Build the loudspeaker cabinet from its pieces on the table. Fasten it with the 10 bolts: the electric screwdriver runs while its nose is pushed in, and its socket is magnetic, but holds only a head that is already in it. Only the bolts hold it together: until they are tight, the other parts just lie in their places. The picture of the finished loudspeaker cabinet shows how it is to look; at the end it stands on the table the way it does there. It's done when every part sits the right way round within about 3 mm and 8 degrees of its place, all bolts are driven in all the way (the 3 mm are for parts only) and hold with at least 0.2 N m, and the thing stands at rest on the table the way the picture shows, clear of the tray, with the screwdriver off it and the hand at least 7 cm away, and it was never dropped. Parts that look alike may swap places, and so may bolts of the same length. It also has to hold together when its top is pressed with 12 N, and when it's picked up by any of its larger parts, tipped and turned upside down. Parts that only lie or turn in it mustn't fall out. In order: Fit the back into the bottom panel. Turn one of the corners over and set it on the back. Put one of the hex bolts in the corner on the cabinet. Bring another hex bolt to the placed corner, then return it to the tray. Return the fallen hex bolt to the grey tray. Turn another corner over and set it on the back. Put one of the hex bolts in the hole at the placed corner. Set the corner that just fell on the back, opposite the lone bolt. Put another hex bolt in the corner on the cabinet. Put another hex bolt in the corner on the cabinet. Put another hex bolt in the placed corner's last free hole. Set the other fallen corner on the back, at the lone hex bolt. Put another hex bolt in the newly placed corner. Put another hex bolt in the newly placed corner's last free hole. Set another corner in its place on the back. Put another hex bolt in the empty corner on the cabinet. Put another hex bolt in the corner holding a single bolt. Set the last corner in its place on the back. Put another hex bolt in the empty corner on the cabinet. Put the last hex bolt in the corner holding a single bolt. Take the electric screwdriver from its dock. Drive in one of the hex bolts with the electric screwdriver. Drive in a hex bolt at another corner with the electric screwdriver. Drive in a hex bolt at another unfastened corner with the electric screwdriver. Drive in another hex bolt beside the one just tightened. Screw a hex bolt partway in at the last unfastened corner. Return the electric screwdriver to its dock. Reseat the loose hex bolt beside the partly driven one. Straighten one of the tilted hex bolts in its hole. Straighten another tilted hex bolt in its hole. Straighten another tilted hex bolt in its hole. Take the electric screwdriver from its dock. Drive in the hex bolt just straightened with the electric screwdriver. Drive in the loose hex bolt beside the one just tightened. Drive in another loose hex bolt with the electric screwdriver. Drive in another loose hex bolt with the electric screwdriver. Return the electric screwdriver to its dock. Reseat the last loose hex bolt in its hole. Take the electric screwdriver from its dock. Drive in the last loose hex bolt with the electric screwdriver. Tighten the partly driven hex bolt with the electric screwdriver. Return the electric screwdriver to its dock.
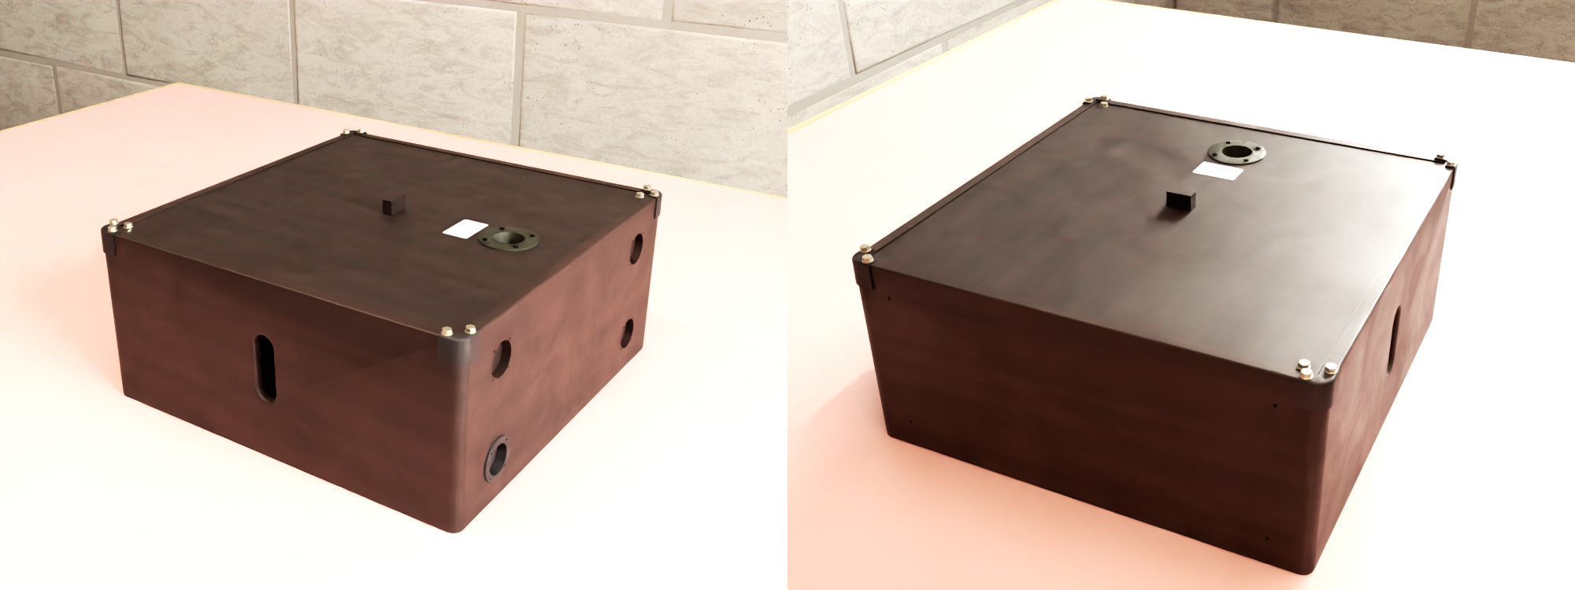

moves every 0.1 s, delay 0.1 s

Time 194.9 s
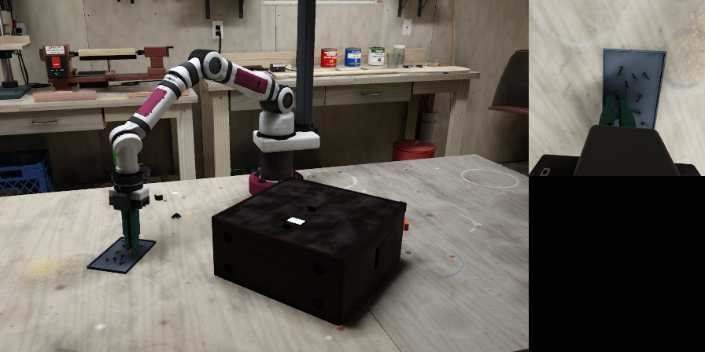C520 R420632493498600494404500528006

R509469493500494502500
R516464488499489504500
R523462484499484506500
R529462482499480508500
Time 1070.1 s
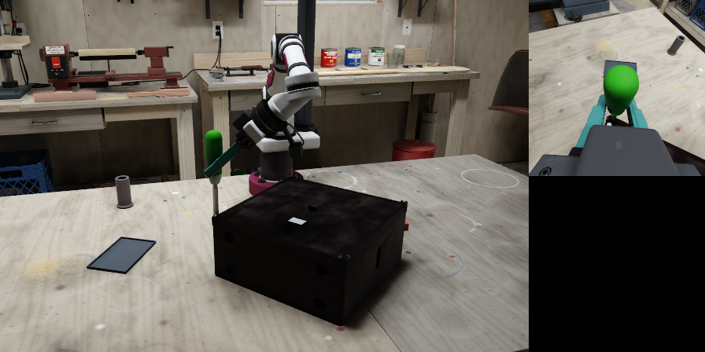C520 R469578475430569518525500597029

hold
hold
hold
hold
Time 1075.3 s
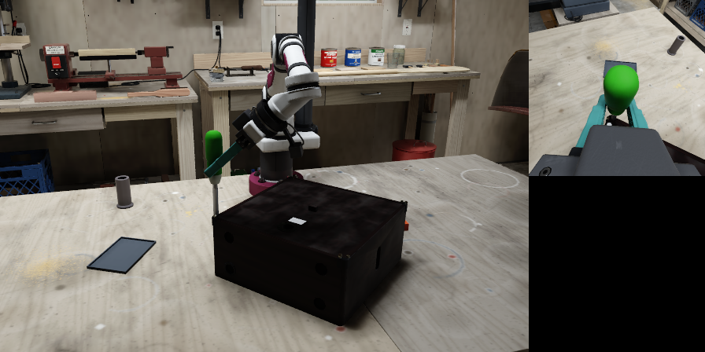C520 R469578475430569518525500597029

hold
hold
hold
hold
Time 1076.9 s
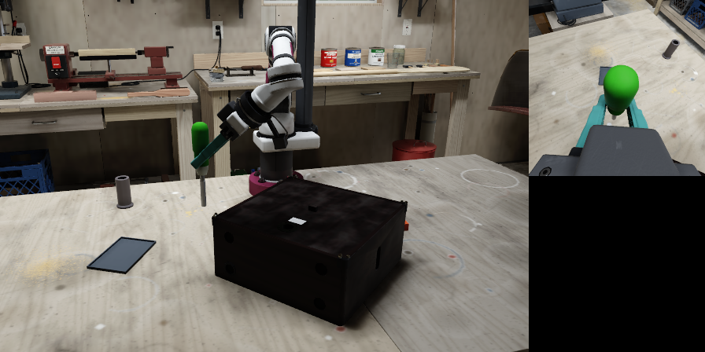C520 R460575480432570522530499595029

R458504531501509500500
R459504534501509500500
R460504537500509500500
R461504539500509500500
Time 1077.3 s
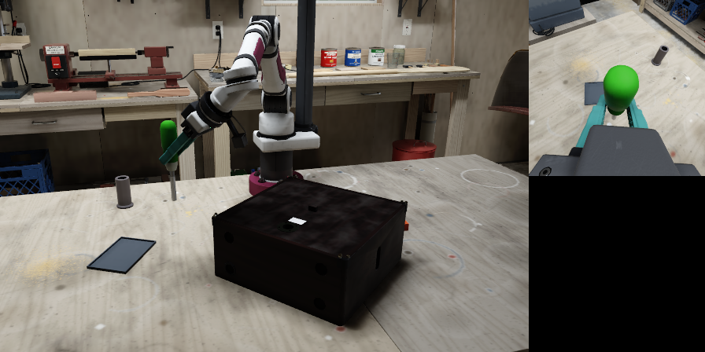C520 R442578494436570530541499591029

R460504540500508501500
R460504541501508501500
R462505541501509500500
R464505542500509500500
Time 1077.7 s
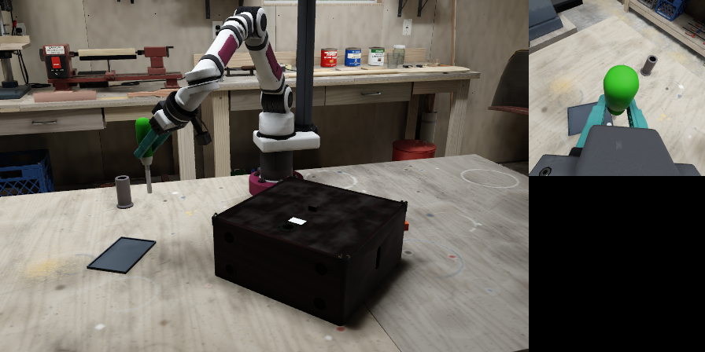C520 R425580511440571537552499585029

R466504542500509501500
R468503545501509501500
R472503548501509501500
R474504548501508501500
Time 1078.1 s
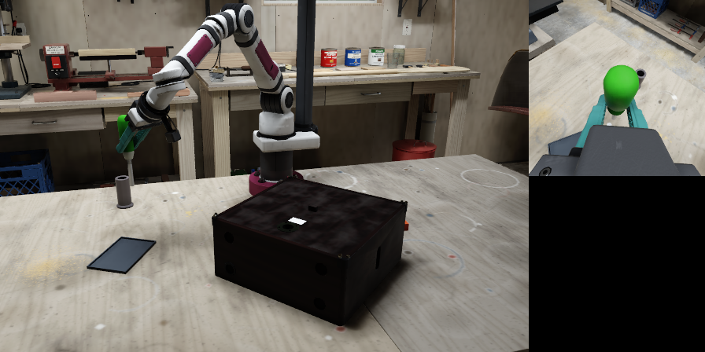C520 R410582530446571545563499577029

R474505549501508501500
R476505549501509500500
R478504551500509501500
R483505546501508501500
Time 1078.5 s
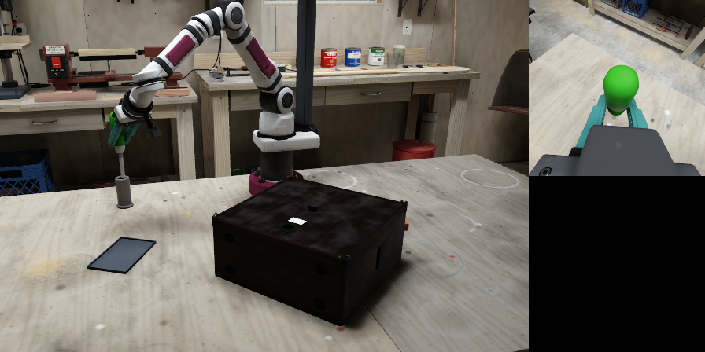C520 R399585551452570552573499569029

R488507536501506501500
R493508523501504500500
R497506511
R500503503
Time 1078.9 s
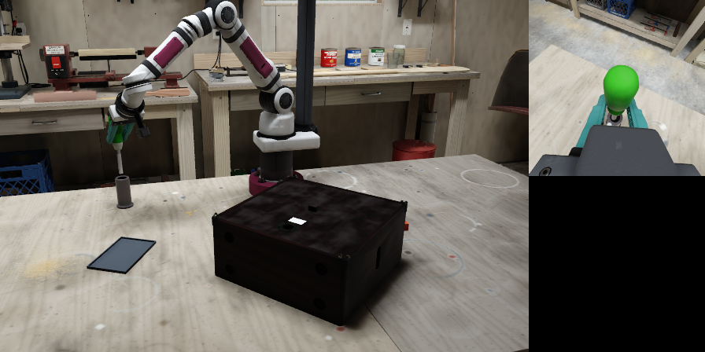C520 R393588567456570556579499562029

hold
R500500500
hold
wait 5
R500501500
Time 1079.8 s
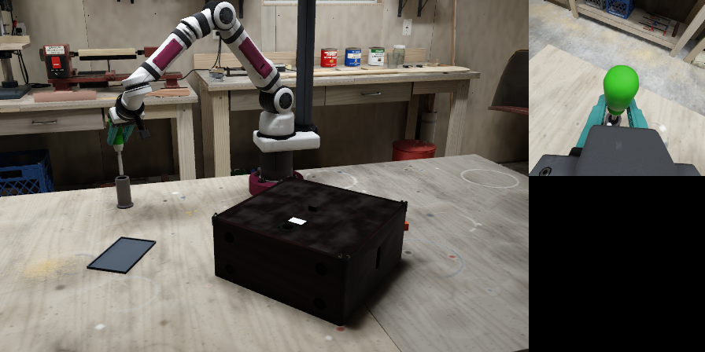C520 R393589568456570557579499562029

R500503500
R501507499
R501511499
R501516499
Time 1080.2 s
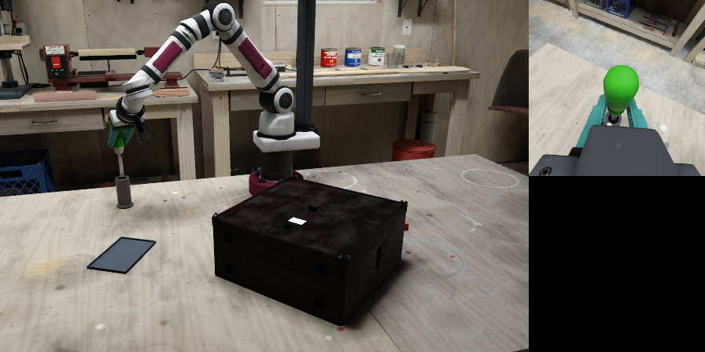C520 R393592568457570557579499562029

R500522499
R500526499
R499528498
R499526498
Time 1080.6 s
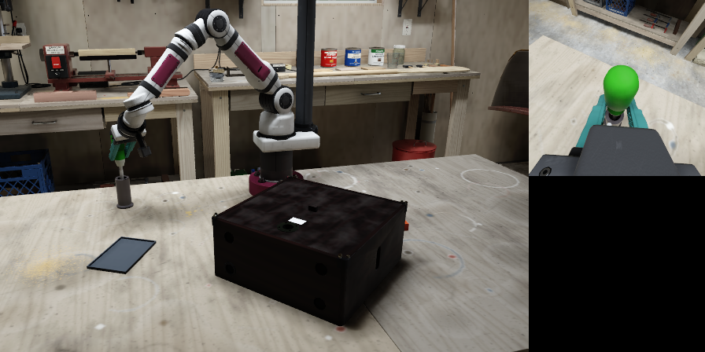C520 R393602568457570557579499561029

R500521500
R501515501499500501500
R501510501
R500506501500500500500
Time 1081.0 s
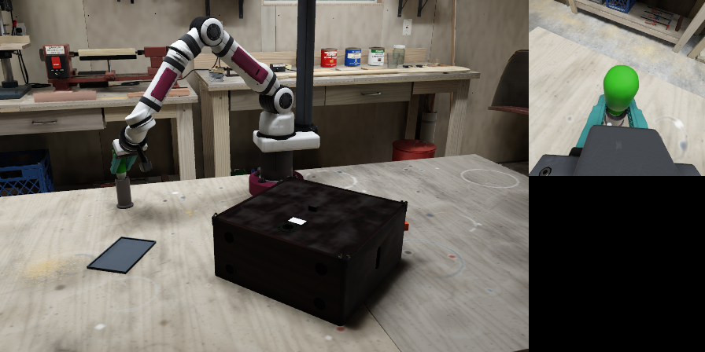C520 R393611568456570557579500561029

R500503500
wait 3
R499500500
hold
R499501500500500500519
hold
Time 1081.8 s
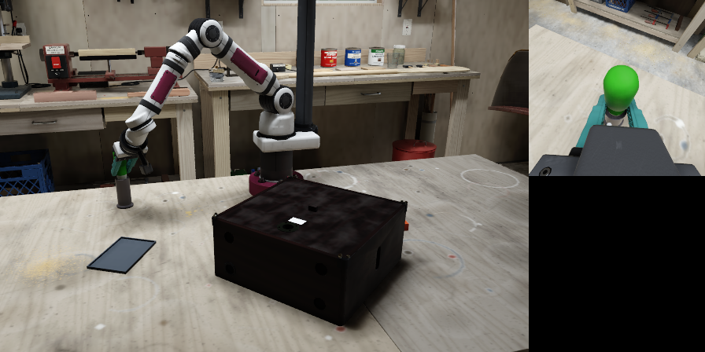C520 R393612568456570557579499561029

hold
hold
hold
hold
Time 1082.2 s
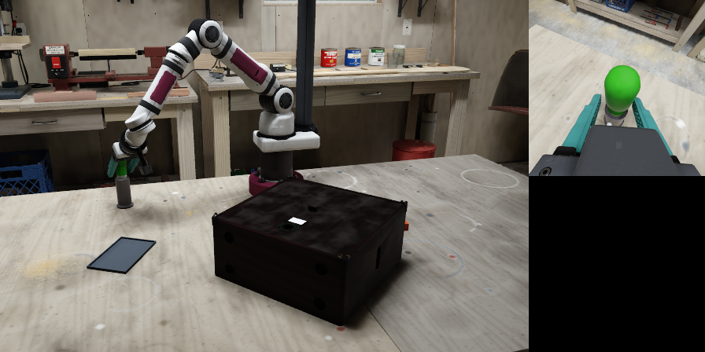C520 R393612568457570557579499561048

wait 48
R501499499
R502497496
R505495493
R509492488
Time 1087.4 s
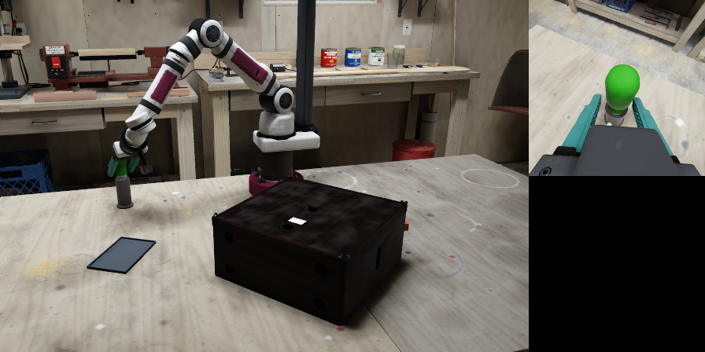C520 R393611567456570557579499561048

R512488485
R513486483
R515486482499500500503
R516488480498500499500
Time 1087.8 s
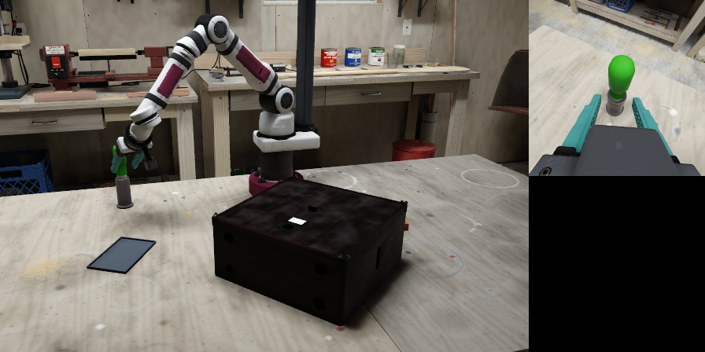C520 R399606560456570557579500561048

R516490477497499499491
R517492470493499498500
R519495463489499497478
R523498458485498495500
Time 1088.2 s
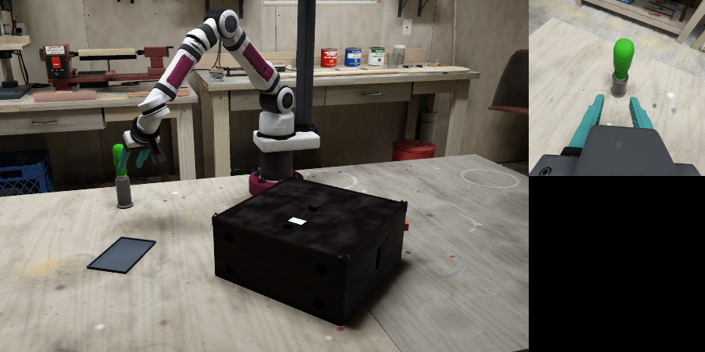C520 R406602548457575551578503562032

R525500455483497493489
R524501454483498492500
R525501452484498491493
R528500451485498489500
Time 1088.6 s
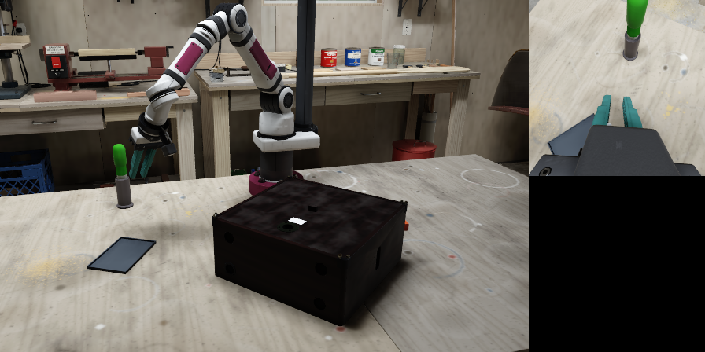C520 R417602529463588531577510563012

R532499451485499488500
R535499453486499487500
R537498455488499487500
R538498457489500486500
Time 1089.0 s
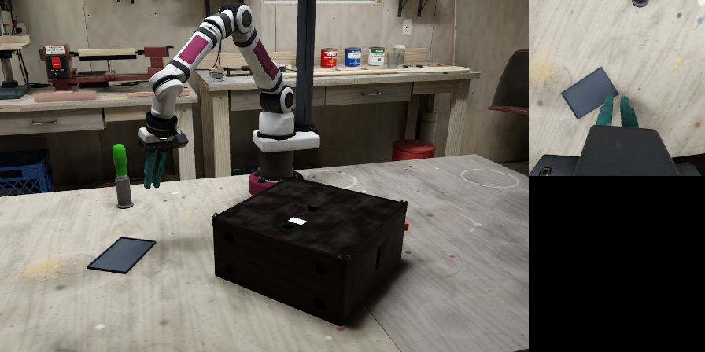C520 R431601509479597512578509562011

R539499457490500485503
R539499458492500484500
R540499460494500483500
R542500462495499483496
